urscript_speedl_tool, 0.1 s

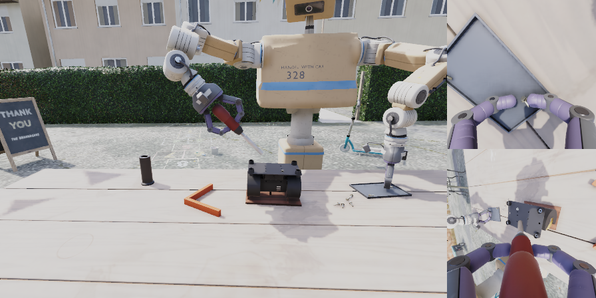R 31 135 682, 68 73 -2, -73 68 5, 23, tips 0 -20 130, 0 19 130. L 547 359 731, 0 100 0, 58 0 82, 14, tips 0 16 130, 0 -15 130. Base. Camera 366, -1 28 96, 100 2 0

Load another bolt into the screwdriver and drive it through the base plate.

speedl(in_tool([0.005, -0.003, -0.005, 0.02, 0.00, -0.06]), a=5) # right
rq_move(239) # right
set_thumb([0.000, 0.000, 0.000]) # right
set_index([0.000, 0.000, 0.000]) # right
speedl(in_tool([-0.012, 0.021, -0.019, -0.07, 0.04, -0.52]), a=5) # left
rq_move(231) # left
set_thumb([0.000, 0.000, 0.000]) # left
set_index([0.000, 0.000, 0.000]) # left
set_base([0.000, 0.000, 0.00])
